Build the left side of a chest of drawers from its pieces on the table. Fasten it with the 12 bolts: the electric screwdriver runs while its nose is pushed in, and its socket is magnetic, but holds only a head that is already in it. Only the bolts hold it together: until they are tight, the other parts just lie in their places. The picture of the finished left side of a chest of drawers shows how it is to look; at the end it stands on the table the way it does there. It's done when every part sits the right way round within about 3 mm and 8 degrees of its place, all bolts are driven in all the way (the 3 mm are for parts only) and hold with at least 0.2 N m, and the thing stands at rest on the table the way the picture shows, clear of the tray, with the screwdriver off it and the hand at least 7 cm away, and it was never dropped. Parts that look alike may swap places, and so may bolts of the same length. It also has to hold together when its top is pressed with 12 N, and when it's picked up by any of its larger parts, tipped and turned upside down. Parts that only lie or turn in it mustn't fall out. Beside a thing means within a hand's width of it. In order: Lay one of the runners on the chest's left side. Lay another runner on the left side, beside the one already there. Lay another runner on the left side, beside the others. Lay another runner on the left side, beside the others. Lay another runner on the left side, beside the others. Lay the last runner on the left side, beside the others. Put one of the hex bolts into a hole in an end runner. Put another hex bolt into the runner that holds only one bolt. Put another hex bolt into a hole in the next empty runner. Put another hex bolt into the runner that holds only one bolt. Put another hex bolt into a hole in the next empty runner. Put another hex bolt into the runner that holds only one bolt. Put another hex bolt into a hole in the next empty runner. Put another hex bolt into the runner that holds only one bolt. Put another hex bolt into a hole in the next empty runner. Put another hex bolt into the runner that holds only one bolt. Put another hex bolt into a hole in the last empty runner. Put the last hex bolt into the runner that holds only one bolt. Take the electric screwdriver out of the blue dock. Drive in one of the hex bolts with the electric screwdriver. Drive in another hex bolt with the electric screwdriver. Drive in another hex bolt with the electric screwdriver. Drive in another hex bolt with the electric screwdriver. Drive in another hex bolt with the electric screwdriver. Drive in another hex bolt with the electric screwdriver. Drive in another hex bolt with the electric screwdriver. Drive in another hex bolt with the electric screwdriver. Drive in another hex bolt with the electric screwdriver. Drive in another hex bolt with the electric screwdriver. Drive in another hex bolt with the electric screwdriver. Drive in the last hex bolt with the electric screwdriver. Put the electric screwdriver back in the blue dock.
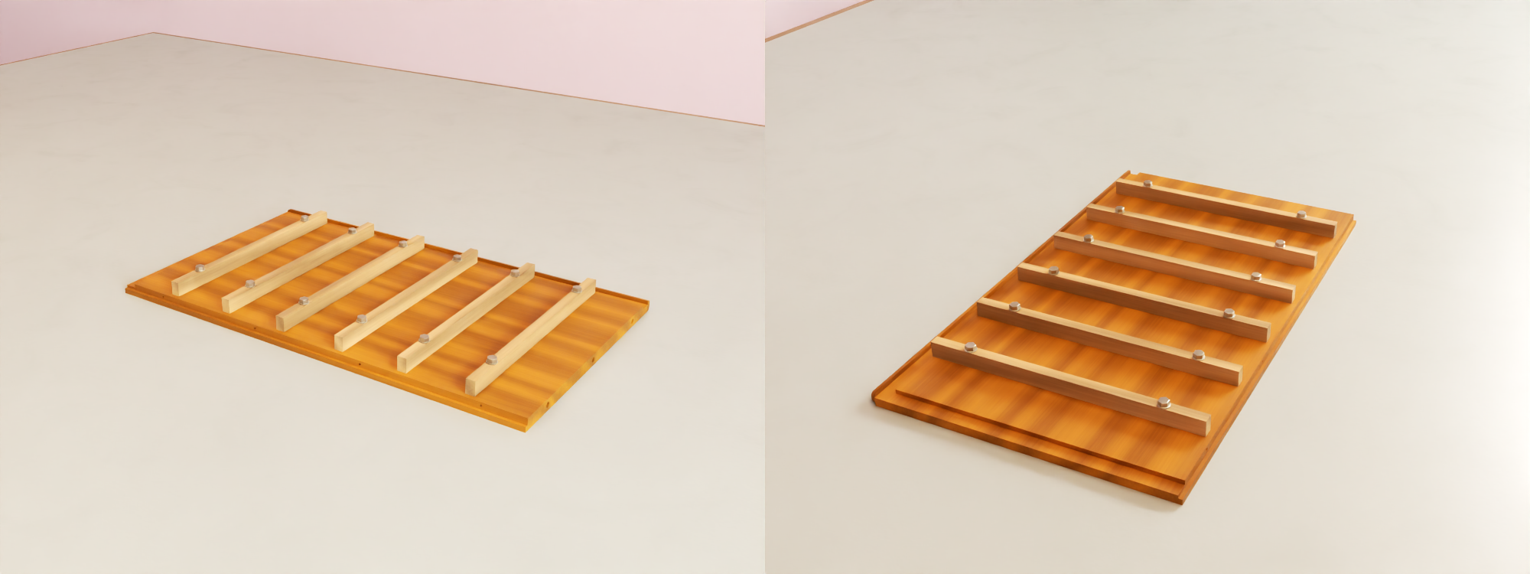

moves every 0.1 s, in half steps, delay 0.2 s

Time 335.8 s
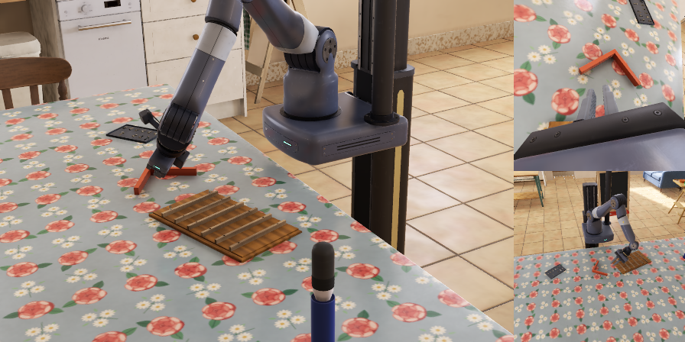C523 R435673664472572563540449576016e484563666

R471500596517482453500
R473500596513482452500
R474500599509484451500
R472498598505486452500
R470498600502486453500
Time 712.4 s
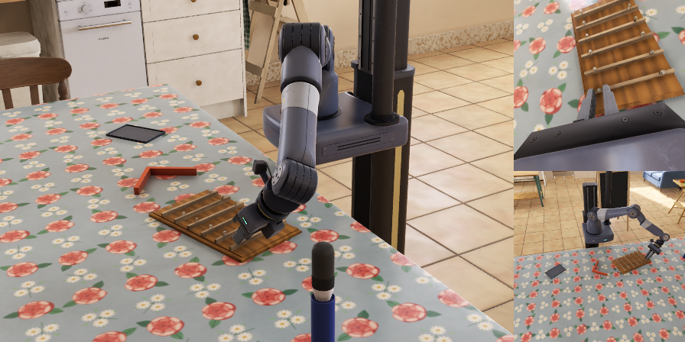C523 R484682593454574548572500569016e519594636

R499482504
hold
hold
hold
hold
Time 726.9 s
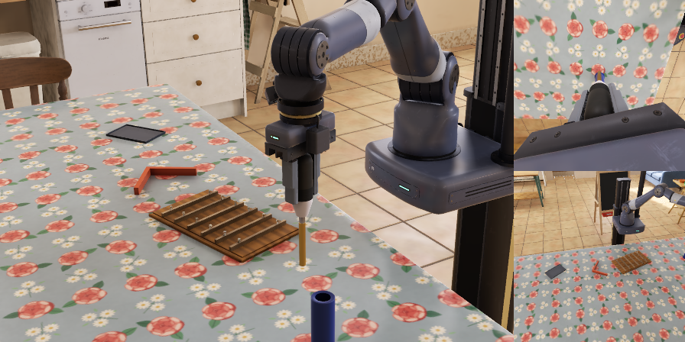C523 R511626521500600501571499570036e553559593

R449510582505498497500
R451512584503498497500
R451510584
R450508586502500499500
R450510588502500499500
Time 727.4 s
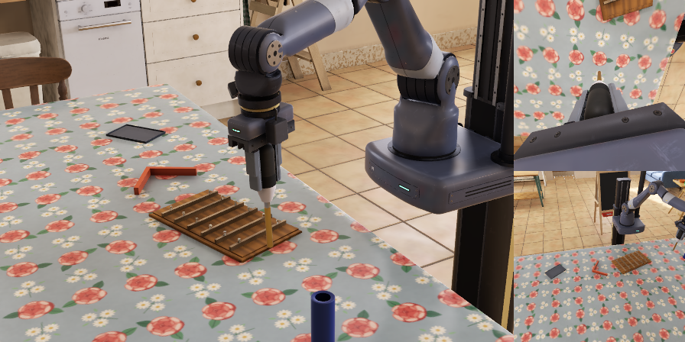C523 R497630543504600504569494572036e547553604

R450514588501500498500
R450512586499502498500
R452510587
R452508587
R452508587499502502500
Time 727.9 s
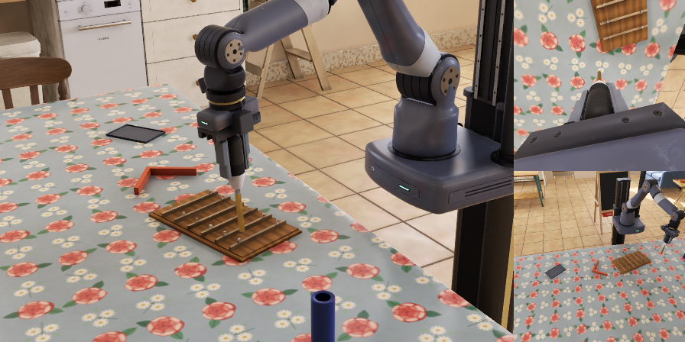C523 R483634567506600505570492571036e542549615

R452508589498502501500
R452508589
R451508591498502501500
R452510589497502503500
R454510587499502504500
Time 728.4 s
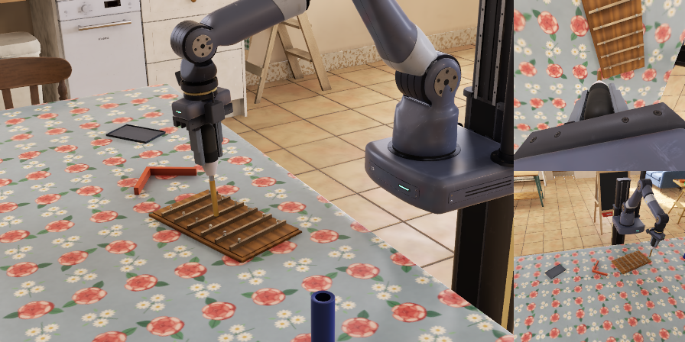C523 R470637591506600503570494571036e536548625

R454510587499502504500
R457508586498500506500
R462510583498500506500
R468516574498500506500
R475522557
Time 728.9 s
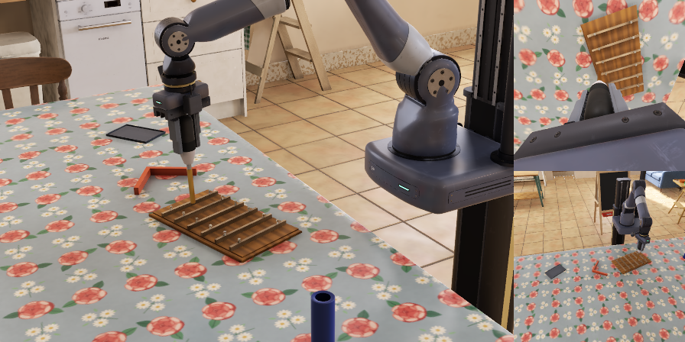C523 R457641615503600501572498570036e530550636

R485530533499500502500
R494530513
R501522504
R503512503
hold
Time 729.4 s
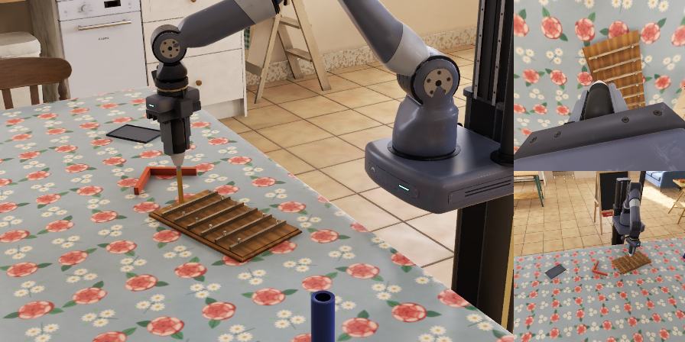C523 R451648627500600500572500570036e526553641

hold
hold
hold
hold
hold
R502496501
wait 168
R502498501
R504504499
R507512498
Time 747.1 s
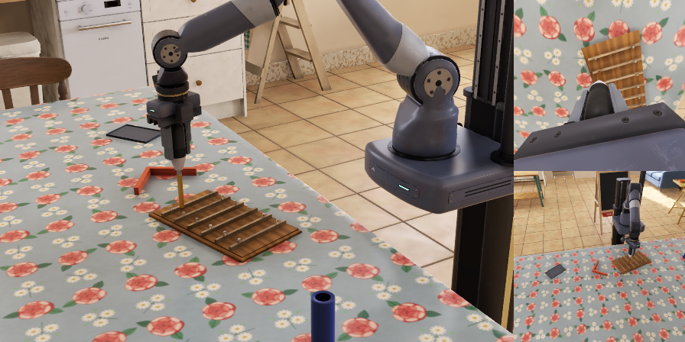C523 R451650627500600500572500570036e525553641

R506508500
hold
hold
hold
hold
hold
